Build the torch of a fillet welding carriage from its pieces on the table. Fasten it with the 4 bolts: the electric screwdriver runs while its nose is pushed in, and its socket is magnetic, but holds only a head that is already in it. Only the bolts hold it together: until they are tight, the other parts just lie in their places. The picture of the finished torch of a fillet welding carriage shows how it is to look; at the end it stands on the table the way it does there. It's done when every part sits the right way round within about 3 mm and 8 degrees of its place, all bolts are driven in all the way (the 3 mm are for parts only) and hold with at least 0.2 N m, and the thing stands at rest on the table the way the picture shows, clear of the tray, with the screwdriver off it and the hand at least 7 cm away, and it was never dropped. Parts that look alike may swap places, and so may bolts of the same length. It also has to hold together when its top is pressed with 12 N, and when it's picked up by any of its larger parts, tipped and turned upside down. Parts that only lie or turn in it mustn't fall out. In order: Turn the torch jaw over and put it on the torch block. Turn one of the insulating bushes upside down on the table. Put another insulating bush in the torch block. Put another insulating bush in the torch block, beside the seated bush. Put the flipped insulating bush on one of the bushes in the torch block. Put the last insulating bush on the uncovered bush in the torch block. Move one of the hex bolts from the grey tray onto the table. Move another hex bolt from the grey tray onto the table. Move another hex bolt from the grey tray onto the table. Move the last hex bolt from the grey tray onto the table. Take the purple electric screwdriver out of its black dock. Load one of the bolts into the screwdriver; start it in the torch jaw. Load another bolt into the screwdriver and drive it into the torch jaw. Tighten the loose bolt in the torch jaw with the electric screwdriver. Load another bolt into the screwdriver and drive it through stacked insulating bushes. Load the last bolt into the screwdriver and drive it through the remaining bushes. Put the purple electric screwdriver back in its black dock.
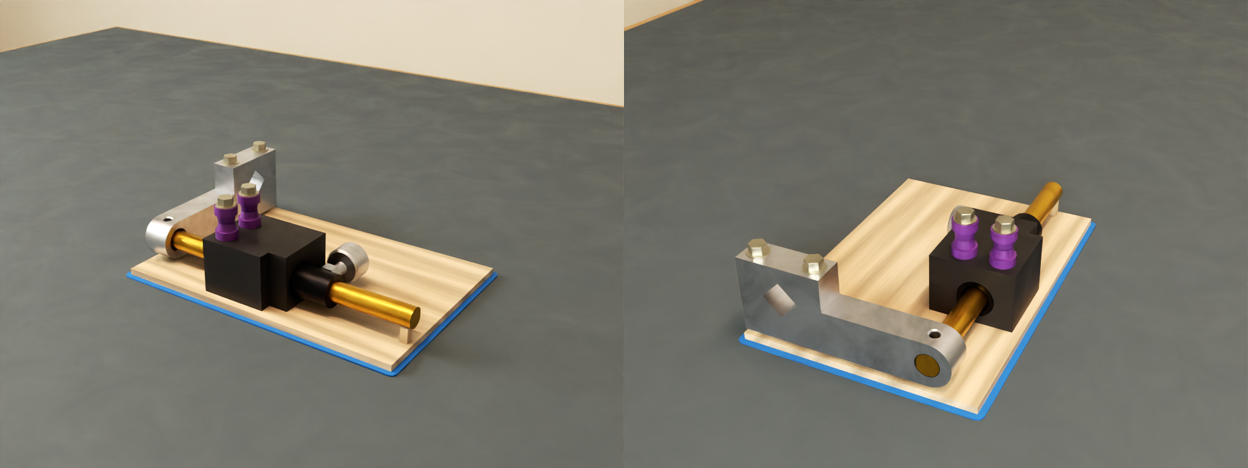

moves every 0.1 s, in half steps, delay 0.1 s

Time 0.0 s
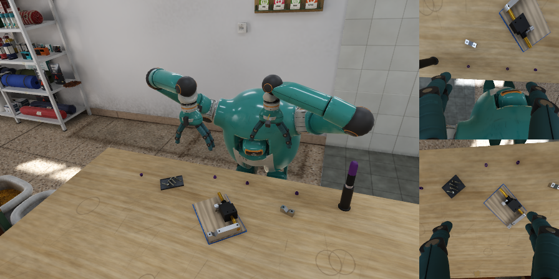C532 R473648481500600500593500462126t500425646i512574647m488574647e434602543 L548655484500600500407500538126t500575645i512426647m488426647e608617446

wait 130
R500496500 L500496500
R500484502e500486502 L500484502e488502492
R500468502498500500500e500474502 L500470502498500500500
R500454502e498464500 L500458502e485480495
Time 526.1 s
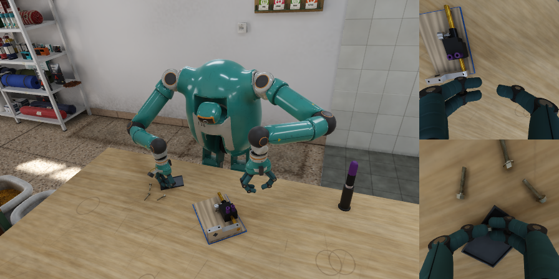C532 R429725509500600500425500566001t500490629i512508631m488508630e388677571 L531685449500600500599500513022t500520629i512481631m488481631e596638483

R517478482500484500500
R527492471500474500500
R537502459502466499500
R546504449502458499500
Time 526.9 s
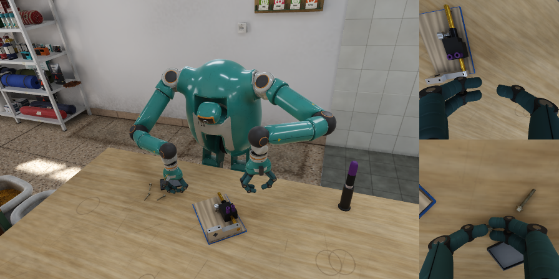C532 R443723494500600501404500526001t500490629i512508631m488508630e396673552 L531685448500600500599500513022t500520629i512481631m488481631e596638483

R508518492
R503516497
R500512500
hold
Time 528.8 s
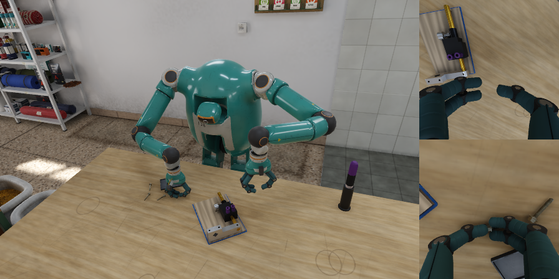C532 R445728492500600500402500522001t500490629i512508631m488507630e399674550 L531685449500600500599500513022t500520629i512481631m488481631e596638483

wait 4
Ri500499500
Rt500501500m500499500
Rt500499500i500501500m500501500
Rt500497500i500502500m500503500
Rt500496500i500504500m500504500
Rt500495500i500506500m500506500
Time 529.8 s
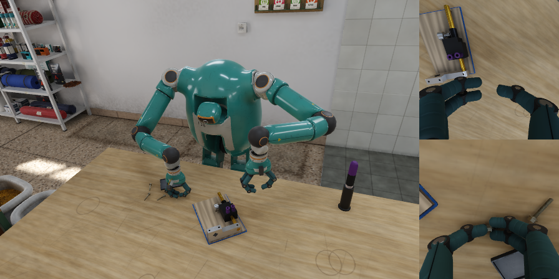C532 R445728492500600500402500522004t500488629i512509631m488509630e399674550 L531685449500600500599500513022t500520629i512481631m488481631e596638483

Rt500495500i500507500m500507500
Rt500497500
hold
hold
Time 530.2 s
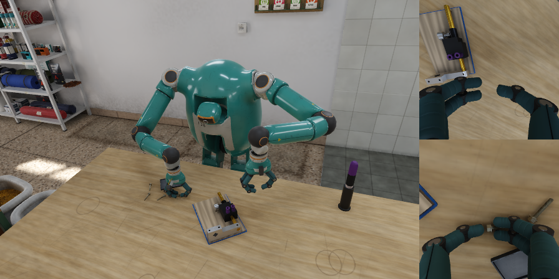C532 R445728492500600500402500522016t500483629i512516631m488516630e399674550 L531685449500600500599500513022t500520629i512481631m488481631e596638483

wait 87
Lt500506506i500494506m500494506
Lt500521515i500477515m500477515
Lt500542517i500458517m500457517
Lt500546510i500453509m500453509
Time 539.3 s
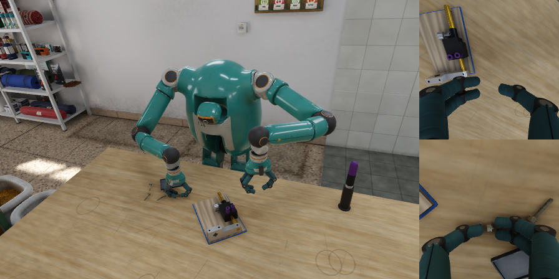C532 R445728492500600500402500522017t500483629i512516631m488517630e399674550 L531685449500600500599500513036t500527636i512474638m488474638e596638483

Lt500531502
Lt500517498i500484498m500484498
Lt500507498
hold
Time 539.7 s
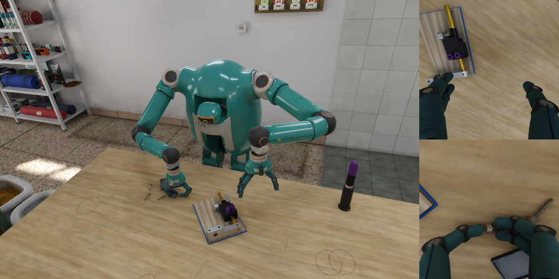C532 R445728492500600500402500522017t500483629i512516631m488517630e399674550 L531685449500600500599500513126t500572647i512428647m488428647e596638483

hold
hold
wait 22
Lt500497500i500502500m500503500
R500492500 L500492500t500488500i500511500m500511500
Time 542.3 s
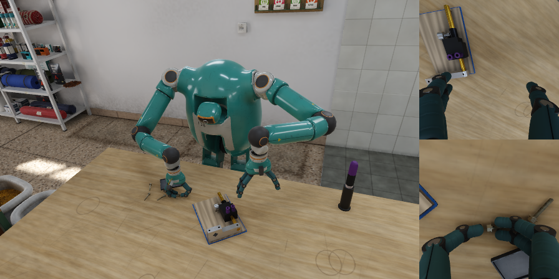C532 R445728492500600500402500522017t500483629i512516631m488517630e399674550 L531685449500600500599500513126t500575645i512426647m488426647e596638483

R502482499500498500500 L500480500t500488500i500511500m500511500
R500480500500492500500 L500458500t500489499i500510499m500510499
R496482500500486500500 L498438501t500492499i500510499m500510499e499454492
R489488500500474500500 L501422502t500494500i500511500m500511500e503434492
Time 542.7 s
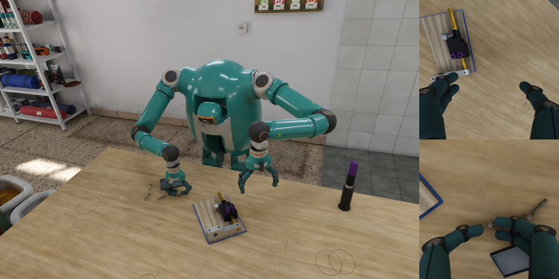C532 R445724492500600500401500516017t500483629i512516631m488517630e398673550 L531676449500600500599500513102t500560645i512441647m488441647e596633482

R485494500500460500500 L507416501t500495500i500512500m500512500e506430498
R483500501501450502500 L523430503500502500500t500495500i500512500m500512500
R481496497501442502500 L544444506500504500500t500493500i500512500m500512500
R481498497500438500500 L567472509502506499500t500492500i500505500m500505500
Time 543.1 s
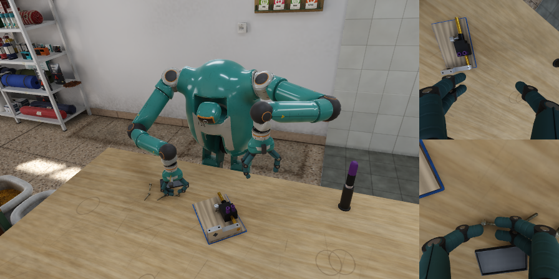C532 R442723492499600500401499486017t500483629i512516631m488517630e395669549 L534662449500600499599500512084t500555645i512453647m488454647e598622482

R481496497500438500500 L584488511502506499500t500491500i500505500m500505500
R480496498500438500500 L593496511500508500500t500491500
R480496498500438500500 L596498512500508500500t500501500i500503500
R480496498498438501500 L598500512500508500500t500491500i500511499m500511499
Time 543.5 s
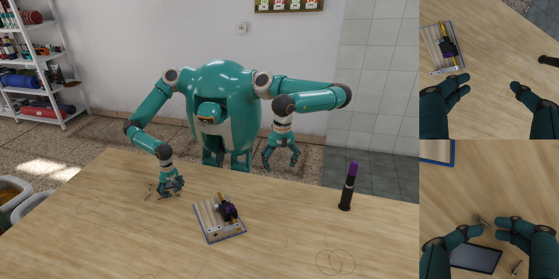C532 R437722491499600499419499442017t500483629i512516631m488517630e391665549 L553659451500600500600500506068t500545645i512459647m488459647e611616493

R480498499498438501500 L596502512500508500500t500478497i500519497m500519497
R480496498500438500500e480472499 L596500512500508500500t500474496i500519497m500519497
R480496498501438502500 L595498510500508500500t500504500i500492501m500492501
R480496498498438501500 L595498510500508500500
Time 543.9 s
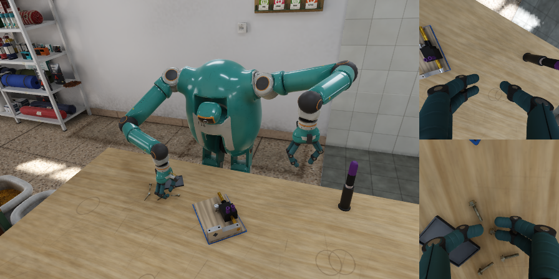C532 R433722490499600498455498411017t500483629i512516631m488517630e387660550 L574659454500600500600500500031t500525643i512477644m488476644e621601511

R478498500500438500500 L598500512500508500500e497434562
R478496498500438500500 L598498512500508500500
R479496496500438500500 L598498512500508500500
R480498498498438501500 L598498512501508497500
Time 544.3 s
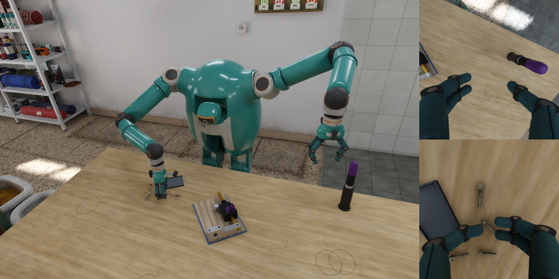C532 R428721490500600497500497400017t500483629i512516631m488517630e383655551 L596659457499600500600501494063t500541645i512461647m488461647e621586525

R480498499497438499500 L593498511501508497500
R483498501499444498500 L583498511499508498500
R484498498500452500500 L569498510500506500500
R490504498500466500500 L549510508500504500500
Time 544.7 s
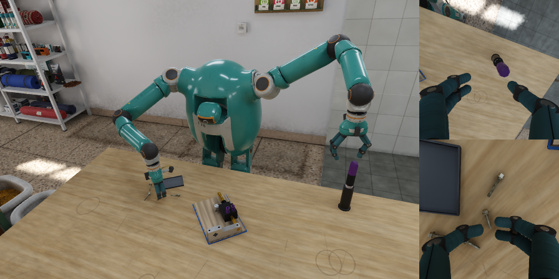C532 R424721490502600496543496410017t500483629i512516631m488517630e381651552 L615659459500600500599500488064t500541645i512461647m488460647e620581531

R495510498500478500500 L529522503
R496516502 L511526500
R498516501 L502522499
R500510500500500500500 L498512501
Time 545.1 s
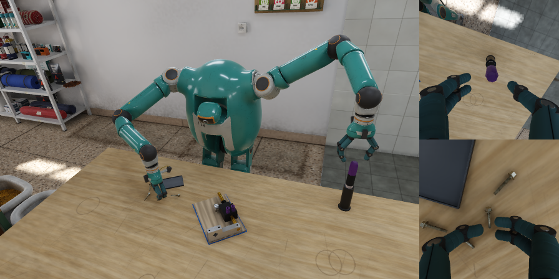C532 R423723490502600497555496417017t500483629i512516631m488517630e380652553 L621664460500600500599500487064t500541645i512461647m488460647e620582531

hold
L500500500
hold
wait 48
L502502499500504500500
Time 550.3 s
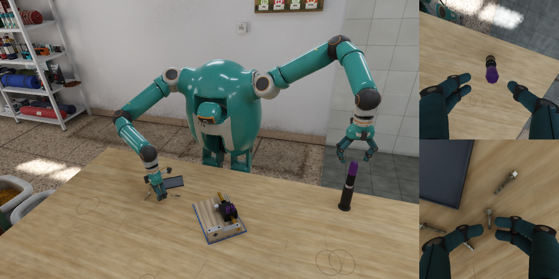C532 R423724490502600497555496417017t500483629i512516631m488517630e381652552 L620664460500600500599500487064t500541645i512461647m488460647e620582531

L504506500502516499500
L507514501502524499500
L507524501502528499500
L507532501501528502500
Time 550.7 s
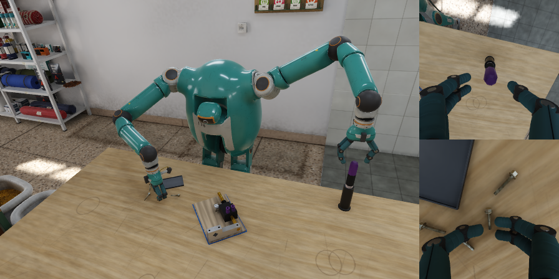C532 R423724490502600497555496417017t500483629i512516631m488517630e380652552 L622666460500600501597500474064t500541645i512461647m488460647e621582530

L507540501501528502500
L507546501502524499500
L503548503502514499500
L503546501
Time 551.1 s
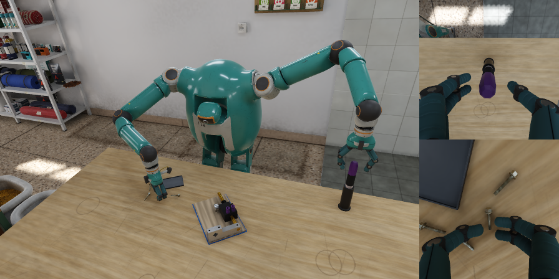C532 R423724490502600497555496417017t500483629i512516631m488517630e380652552 L623675461500600502590501456064t500541645i512460647m488460647e622586528

L500546500
L500544500
L500540500
L500534500
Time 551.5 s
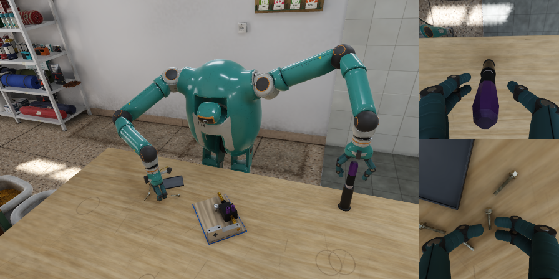C532 R423724490502600497555496417017t500483629i512516631m488517630e380652552 L623686461500600502590501456064t500541645i512460647m488460647e623590524

L500522500
L500512500
hold
hold
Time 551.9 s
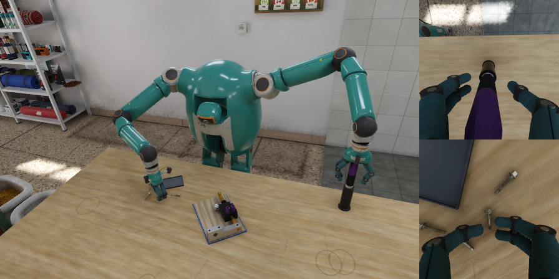C532 R423724490502600497555496417017t500483629i512516631m488517630e380652552 L623690461500600502590501456064t500541645i512460647m488460647e623591523

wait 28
Lt500494500i500505500m500505500
Lt500490500
Lt500495500i500505500m500505500
Lt500495500i500505500m500505500
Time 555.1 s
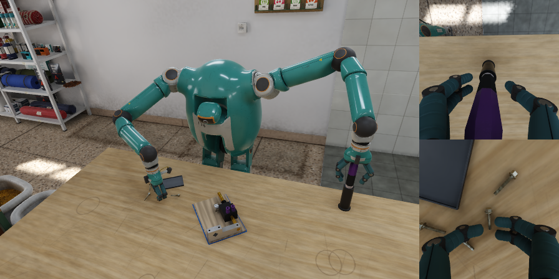C532 R423724490502600497555496417017t500483629i512516631m488517630e381652552 L623690461500600502590501456054t500535645i512464647m488464647e623591523

Lt500497500i500505500m500505500
Lt500495499i500504499m500504499
Lt500485497i500511498m500511498
L500502500t500479494i500516496m500516496
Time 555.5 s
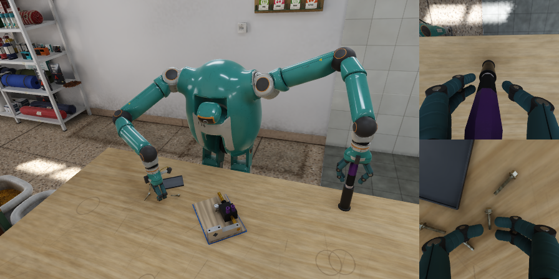C532 R423724490502600497555496417017t500483629i512516631m488517630e381652552 L623690461500600502590501456044t500530645i512469646m488469646e623591523

L500504500t500503501i500499501m500499501
L500504500
L500504500t500515504m500491502
Lt500506501m500496500
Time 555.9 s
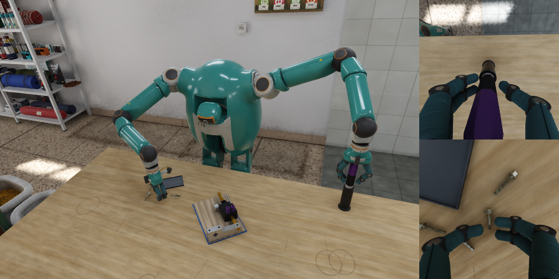C532 R423724490502600497555496417017t500483629i512516631m488517630e381652552 L623690461500600502590501456041t500530645i512471647m488471647e623592522

Lm500499500
L500502500
L500504500
L500504500
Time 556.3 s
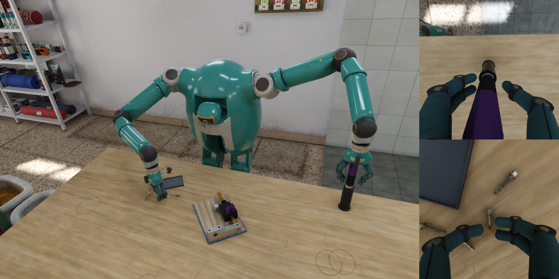C532 R423724490502600497555496417017t500483629i512516631m488517630e381652552 L623691461500600502590501456044t500532645i512470647m488470647e623592522

L500504500
L500504500
L500504500
L500506500
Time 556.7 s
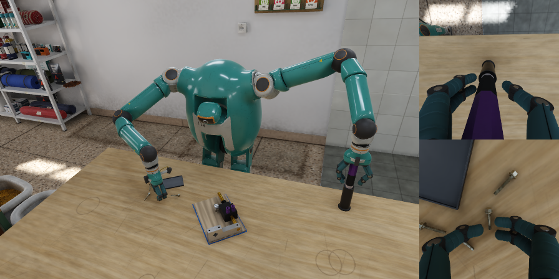C532 R423724490502600497555496417017t500483629i512516631m488517630e381652552 L623691460500600502590501456044t500532645i512470647m488470647e623592522

L500500500
hold
hold
hold
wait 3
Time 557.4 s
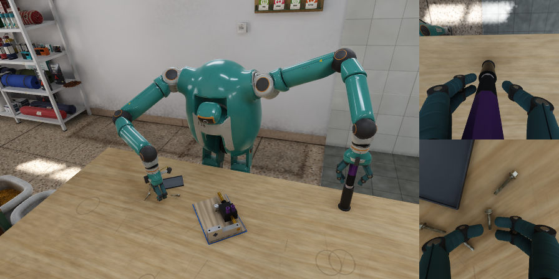C532 R423724490502600497555496417017t500483629i512516631m488517630e381652552 L623691460500600502590501456044t500532645i512470647m488470647e623592522

hold
Lt500495500i500505500m500505500
hold
Lt500495500i500505500m500505500
Lt500495500i500505500m500505500
Lt500495500i500505500m500505500
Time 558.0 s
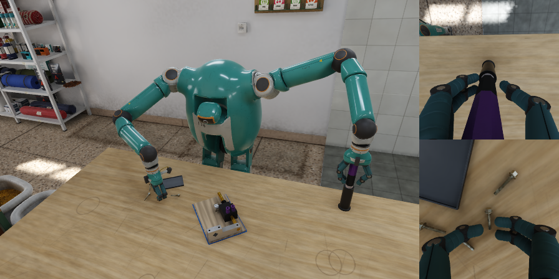C532 R423724490502600497555496417017t500483629i512516631m488517630e381652552 L623691460500600502590501456033t500526645i512476647m488475647e623592522

Lt500495500i500506500m500505500
Lt500495500i500506500m500505500
Lt500495500i500506500m500500499
Lt500495500i500501500m500499500
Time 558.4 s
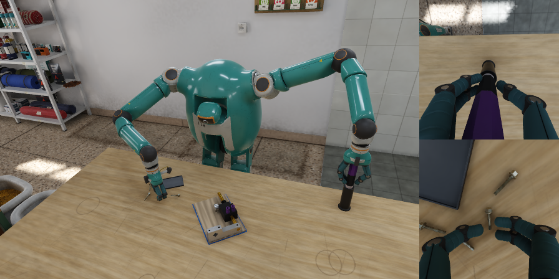C532 R423724490502600497555496417017t500483629i512516631m488517630e380652552 L623691461500600502590501456023t500520645i512481647m488479647e623592522

Lt500495500
Lt500491497i500510497m500509498
Lt500480490i500520492m500520493
Lt500471483i500528487m500528489
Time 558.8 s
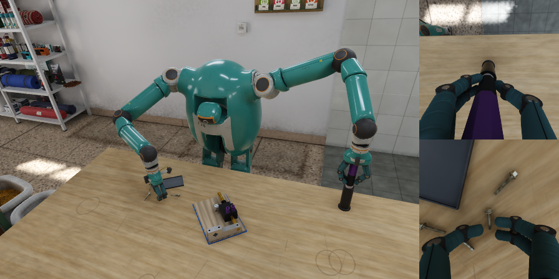C532 R423724490502600497555496417017t500483629i512516631m488517630e381652552 L623691460500600502590501456018t500516645i512483647m488480646e623592522

Lm500525489
Lt500471483i500527488m500525489
hold
hold
hold
hold
hold
hold
hold
hold
hold
hold
hold
hold
hold
hold
hold
hold
hold
hold
hold
Lm500525489
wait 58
R499504498
R499508498
R499510498 Li500526488
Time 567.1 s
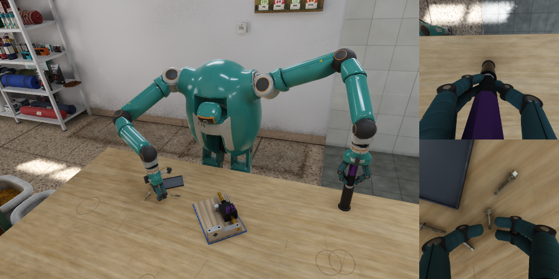C532 R423724489502600497555496417017t500483629i512516631m488517630e381652552 L623691460500600502590501456017t500516645i512483647m488481646e623592522

R499510498
R499510498500498500500
R500510500
R498508501
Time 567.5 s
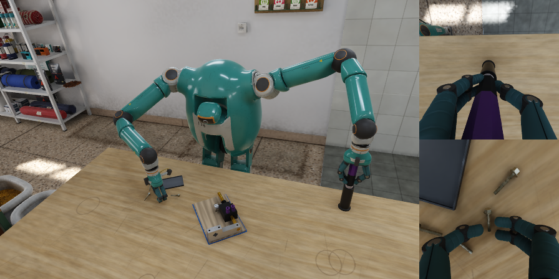C532 R423726489502600497556496417017t500483629i512516631m488517630e381653552 L623691460500600502590501456017t500516645i512483647m488481646e623592522

R498506501
R500506500
R500506500
R500506500
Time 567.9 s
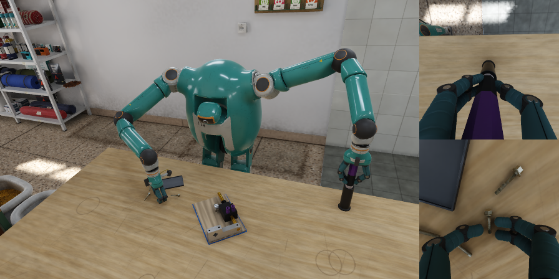C532 R423728489502600497556496417017t500483629i512516631m488517630e382654552 L623691460500600502590501456017t500516645i512483647m488481646e623592522

R500504500
R500504500
R500506500
R500500500
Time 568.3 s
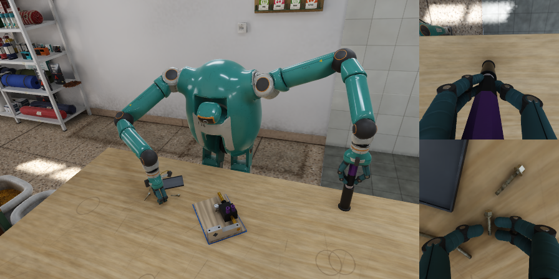C532 R423729489502600497556496417017t500483629i512516631m488517630e382654552 L623691460500600502590501456017t500516645i512483647m488481646e623592522

hold
Rt500499501
hold
Rt500499501
hold
hold
hold
Rt500499501
hold
hold
hold
hold
hold
hold
Lm500526489
hold
hold
hold
Rt500500501
hold
hold
hold
Rt500499501
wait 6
Lt500471484
hold
Rt500498501
Rt500504500i500495499m500495500
Rt500505500i500495500
Ri500495500m500495500
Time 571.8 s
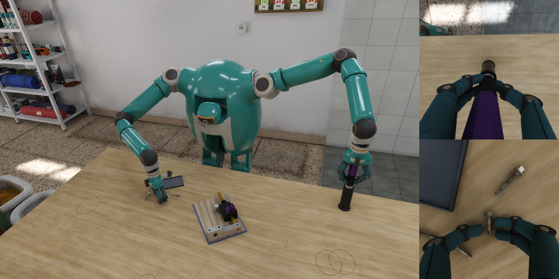C532 R423728489502600497556496417014t500484630i512514630m488515630e382654552 L623691460500600502590501456017t500516645i512483647m488481646e623592522

Rt500504500i500495500m500495500
Rt500503500i500495500m500495500
Rt500503500i500495500m500495500
Rt500504500i500495500m500495500
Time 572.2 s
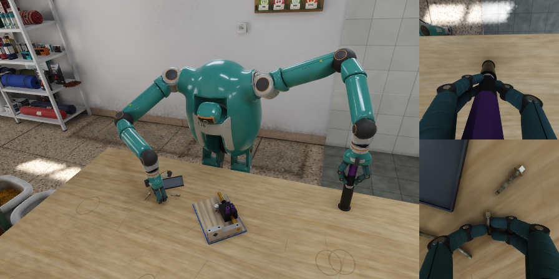C532 R423729489502600497556496417004t500488630i512509631m488510631e382654552 L623691460500600502590501456017t500516645i512483647m488481646e623592522

Rt500500499i500500499m500500499
Rt500501498i500499498m500499498
Rt500502498
Ri500497499m500497499
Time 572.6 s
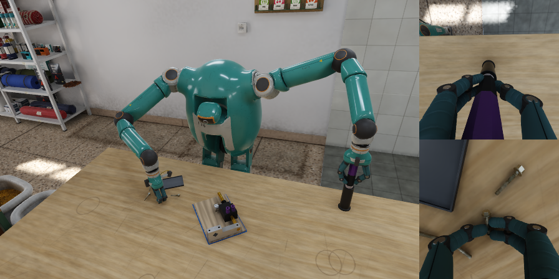C532 R423729489502600497556496417002t500489629i512508630m488508630e382654552 L623691460500600502590501456017t500516645i512483647m488481646e623592522

Rm500498500
R500502500
hold
hold
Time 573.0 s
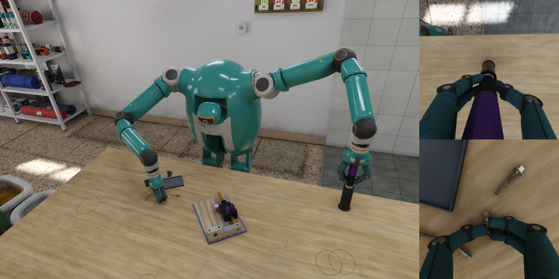C532 R423729489502600497556496417001t500489629i512507630m488507630e382654552 L623691460500600502590501456017t500516645i512483647m488481646e623592522

hold
hold
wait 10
Re517560525
hold
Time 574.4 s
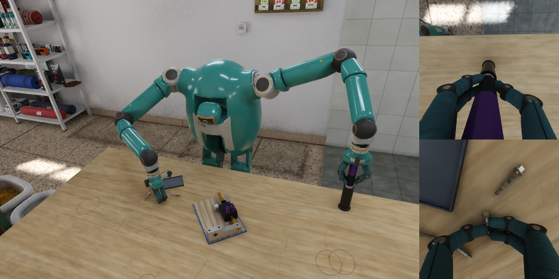C532 R423728489502600496556496417001t500489629i512507630m488507630e382654552 L623691460500600502590501456017t500516645i512483647m488481646e623592522

Rt500503499m500498499
Rt500502500
hold
hold
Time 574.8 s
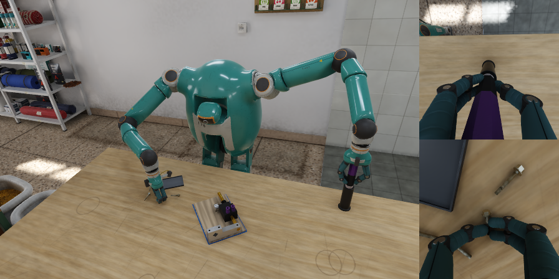C532 R423728489502600496556496417000t500490629i512507630m488508630e384662555 L623691460500600502590501456017t500516645i512483647m488481646e623592522

hold
hold
hold
hold
Rm500497499
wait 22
Rm500497498
hold
hold
hold
Rt500503499i500497498m500496498
hold
Ri500496498m500495497
Rt500504499
Ri500497499
hold
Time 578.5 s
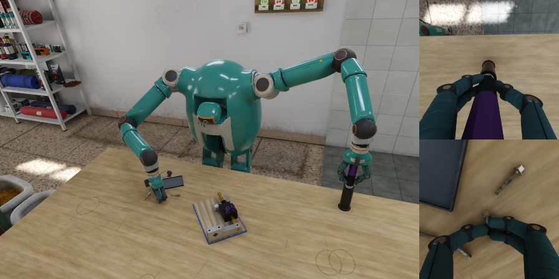C532 R423728489502600496556496417000t500490629i512506630m488507630e384662555 L623691460500600502590501456017t500516645i512483647m488481646e623592522

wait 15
Rt500503499
Li500526489
hold
hold
Lm500526488
hold
hold
hold
hold
Li500526488
hold
hold
hold
hold
hold
hold
hold
hold
R500494500 L500492500
R500486500 L503480501
